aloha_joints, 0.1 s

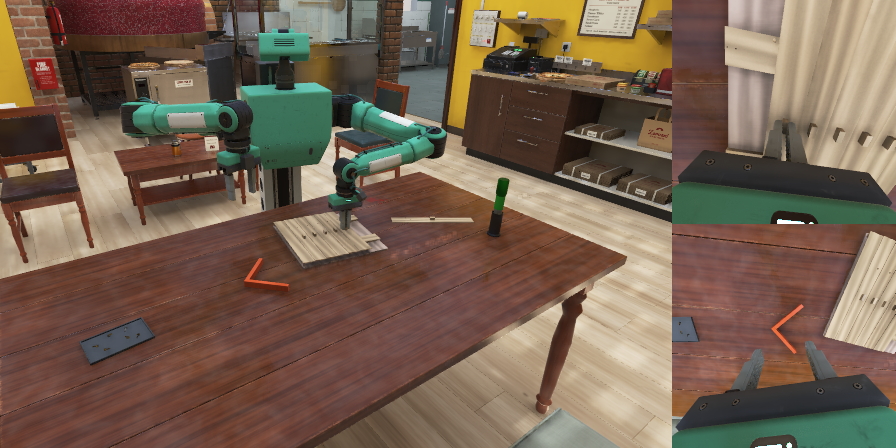R joints 107 45 -95 89 -78 97 15, 633 -276 272, 0 0 -100, -50 87 0, 60. L joints 81 34 -95 116 78 -84 87, 480 92 34, 0 0 -100, 8 -100 0, 7. Torso joints 543. Base. Camera 1794 -426 747, -84 31 -45, 34 94 1
[1.415, 0.586, -1.665, 2.016, 1.367, -1.465, 1.524, 0.06, 1.874, 0.787, -1.655, 1.560, -1.361, 1.701, 0.254, 0.55, 0.543, 0.000, 0.000, 0.000]

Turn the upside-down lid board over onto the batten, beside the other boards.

[1.414, 0.585, -1.666, 2.015, 1.367, -1.464, 1.524, 0.20, 1.874, 0.786, -1.655, 1.559, -1.361, 1.701, 0.254, 0.55, 0.543, 0.000, 0.000, 0.000]
